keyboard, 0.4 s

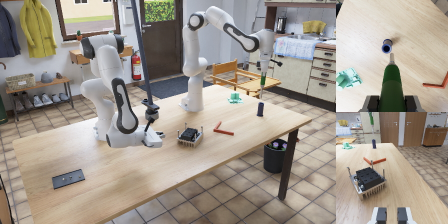R -56 687 1226, 91 14 40, 40 0 -92, 13. L 632 523 1741, 2 100 -1, -34 -1 -94, 30. Camera 845, -1 41 91, 100 3 0

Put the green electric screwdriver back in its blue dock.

L> d10 f29 w11 q4 x30
